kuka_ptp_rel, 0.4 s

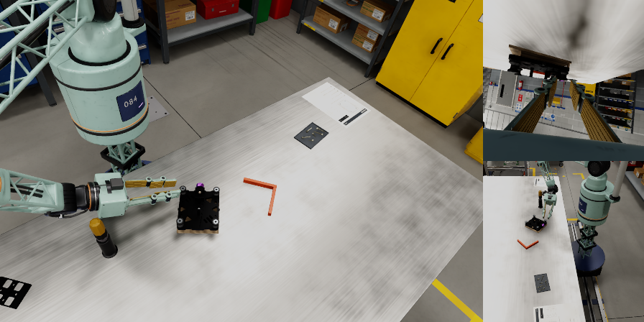R joints 64 82 127 -106 -61 151, 419 -155 78, 56 77 -31, -81 58 0, 36. Torso joints 303. Base. Camera 876 -629 1011, -26 59 -76, 86 50 9

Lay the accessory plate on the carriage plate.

PTP_REL {A1 2.31, A2 -1.51, A3 2.72, A4 0.66, A5 1.12, A6 -1.13}
GRIP(32.2)
